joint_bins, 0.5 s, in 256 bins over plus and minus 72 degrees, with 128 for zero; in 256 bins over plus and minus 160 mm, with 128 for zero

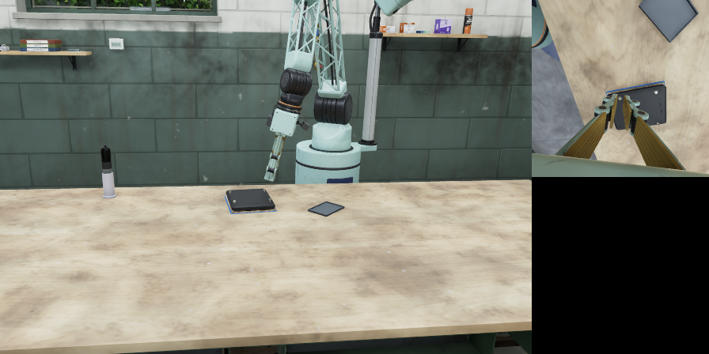R joints 43 22 143 129 -17 -58, 331 -387 95, -9 -22 -97, 90 -44 2, 16. Torso joints 11. Base. Camera 1873 -915 580, -91 30 -29, 31 95 2

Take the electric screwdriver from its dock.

130 127 128 125 130 130 81 128 128 128 128
